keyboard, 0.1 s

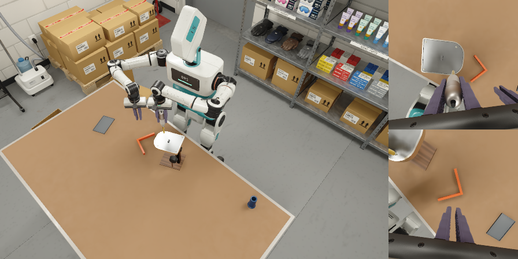R -352 1390 1177, 0 100 1, -100 0 -6, 12. L -186 1282 1067, 0 100 0, -100 0 6, 33. Base. Camera 1615, 0 79 61, 100 0 0

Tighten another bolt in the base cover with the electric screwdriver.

R> x1 L> x10
